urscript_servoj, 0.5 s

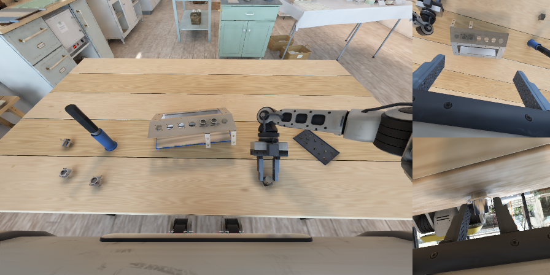R joints 66 38 -103 81 -65 101 -137, 276 -212 26, -84 2 -54, -3 -100 0, 38. L joints 136 12 -93 62 -51 116 -121, 400 52 528, 0 0 -100, 0 100 0, 110. Torso joints 395. Base. Head 0 55. Camera 112 0 497, 57 0 -82, 0 -100 0
servoj([1.1565, 0.6673, -1.7951, 1.4084, -1.1264, 1.7715, -2.3849]) # right
rq_move(167) # right
servoj([2.3756, 0.2012, -1.6162, 1.0863, -0.8853, 2.0173, -2.1135]) # left
rq_move(0) # left
set_torso([0.395])
set_base([0.000, 0.000, 0.0000])
set_head([0.0001, 0.9606])

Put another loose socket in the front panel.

servoj([1.1793, 0.6836, -1.7941, 1.4425, -1.1110, 1.7807, -2.3641]) # right
rq_move(255) # right
servoj([2.3735, 0.2061, -1.6166, 1.0978, -0.8852, 2.0115, -2.1090]) # left
set_torso([0.397])
set_base([0.000, 0.000, 0.0002])
